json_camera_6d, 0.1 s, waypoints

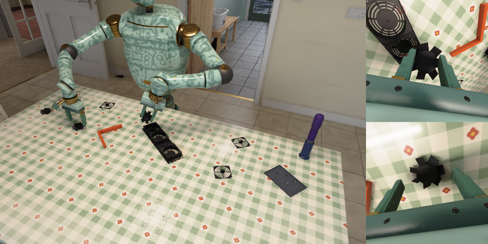R -565 -6 1337, -1 81 58, -91 -25 34, 88. L -177 -27 1240, -38 72 59, -92 -34 -17, 41. Base. Camera 821, 1 -81 -58
{"right": {"position": [-0.565, -0.006, 1.337], "rotation": [-0.420, 0.525, -0.740, -0.907, -0.249, 0.338], "gripper": 0.088}, "left": {"position": [-0.177, -0.027, 1.240], "rotation": [-0.079, 0.607, -0.791, -0.923, -0.344, -0.172], "gripper": 0.041}, "base": [0.000, 0.000, 0.000]}

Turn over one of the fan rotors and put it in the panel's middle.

{"right": {"position": [-0.564, -0.003, 1.340], "rotation": [-0.418, 0.522, -0.743, -0.908, -0.248, 0.337], "gripper": 0.088}, "left": {"position": [-0.161, -0.016, 1.237], "rotation": [-0.210, 0.441, -0.873, -0.921, -0.388, 0.025], "gripper": 0.035}, "base": [0.000, 0.000, 0.000]}
